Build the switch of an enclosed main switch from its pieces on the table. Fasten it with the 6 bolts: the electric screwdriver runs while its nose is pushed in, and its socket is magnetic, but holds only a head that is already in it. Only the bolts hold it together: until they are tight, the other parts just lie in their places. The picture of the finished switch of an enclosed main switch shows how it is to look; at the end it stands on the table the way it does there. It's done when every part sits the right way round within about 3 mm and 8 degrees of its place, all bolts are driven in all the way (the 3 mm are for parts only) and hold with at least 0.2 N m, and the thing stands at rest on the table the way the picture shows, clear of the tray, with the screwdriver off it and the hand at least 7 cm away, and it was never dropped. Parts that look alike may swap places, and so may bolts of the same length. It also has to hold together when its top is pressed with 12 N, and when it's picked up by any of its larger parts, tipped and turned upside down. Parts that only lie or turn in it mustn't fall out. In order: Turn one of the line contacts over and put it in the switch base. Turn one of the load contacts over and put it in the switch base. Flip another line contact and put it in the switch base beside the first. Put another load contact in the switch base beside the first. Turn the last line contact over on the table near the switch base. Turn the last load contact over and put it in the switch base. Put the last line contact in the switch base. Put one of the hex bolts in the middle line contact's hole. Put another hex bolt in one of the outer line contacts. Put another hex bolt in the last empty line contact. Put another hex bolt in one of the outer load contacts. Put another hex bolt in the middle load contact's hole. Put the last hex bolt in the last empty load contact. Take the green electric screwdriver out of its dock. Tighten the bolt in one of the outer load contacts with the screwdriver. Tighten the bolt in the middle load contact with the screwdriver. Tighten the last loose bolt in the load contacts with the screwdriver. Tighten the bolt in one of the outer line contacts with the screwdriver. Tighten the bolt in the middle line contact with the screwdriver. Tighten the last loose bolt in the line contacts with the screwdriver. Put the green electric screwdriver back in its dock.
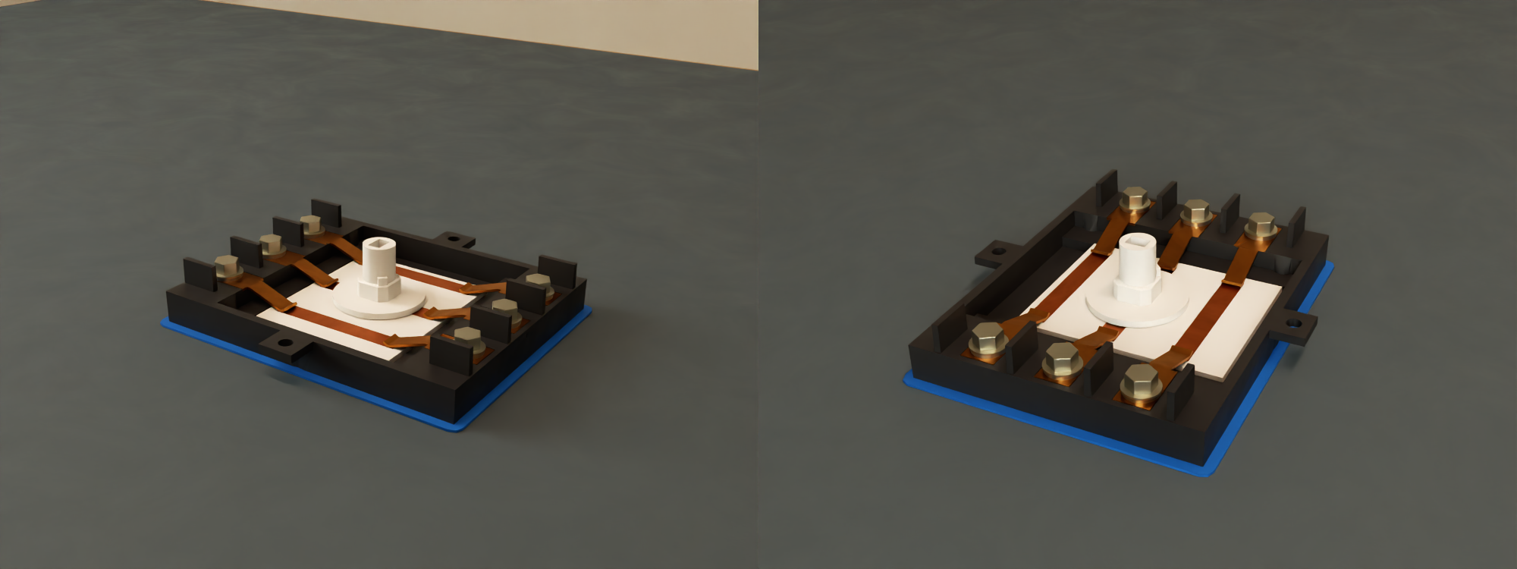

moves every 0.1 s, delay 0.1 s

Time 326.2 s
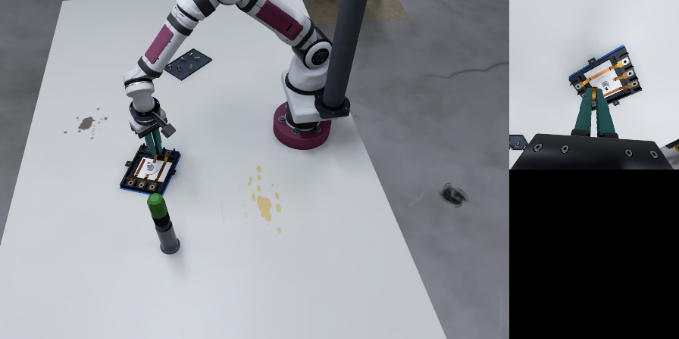C551 R438711435496600509418502443007

R486502508500532504500
R486504508500532504500
R486505507501532504500
R488507507501531504500
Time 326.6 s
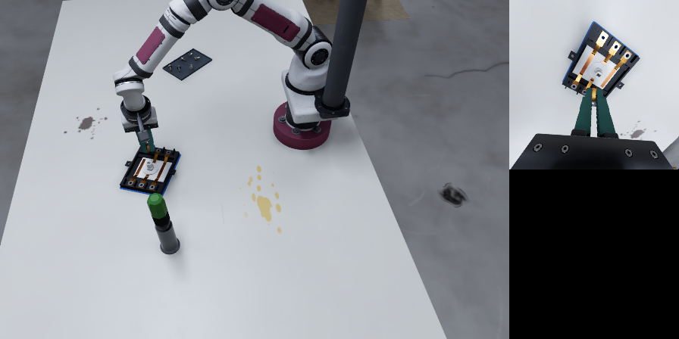C551 R433712438496599510402498482007

R490511506500525504500
R492514505500518503500
R496515503500510502500
R498514501500504501500
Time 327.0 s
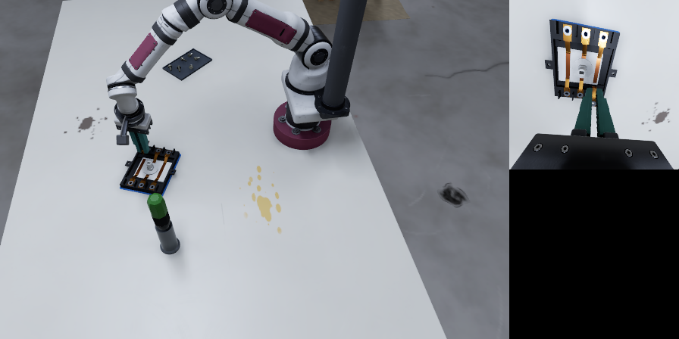C551 R429717441497599513403494521007

R500509500
R500504500
hold
hold
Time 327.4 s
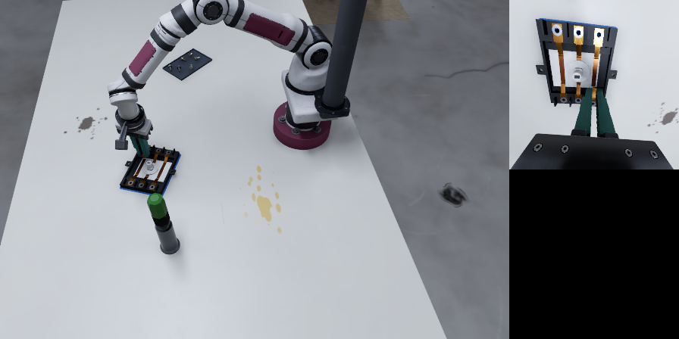C551 R429720441496599513403494523007

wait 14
R500501500
R500503500
R500504499500499501500
R500504499
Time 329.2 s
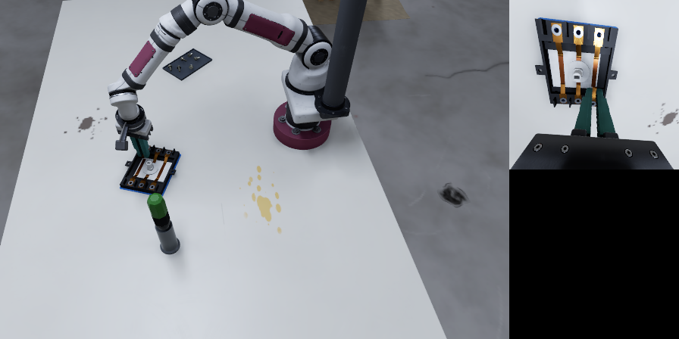C551 R429721441496599513403493523007

R500504500
R500503500
R500502500
R501501501
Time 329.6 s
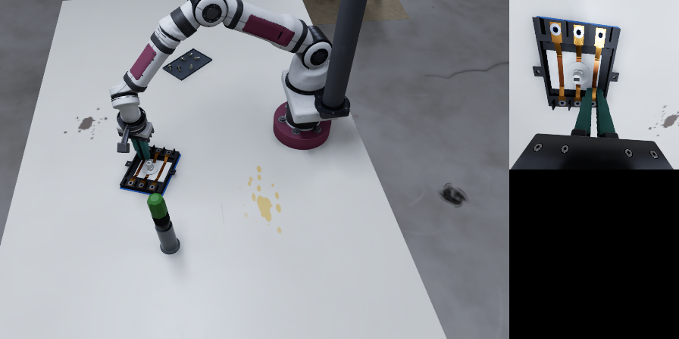C551 R429723441495599513403493522007

hold
R501501501
R501501501
R502501501500501499500
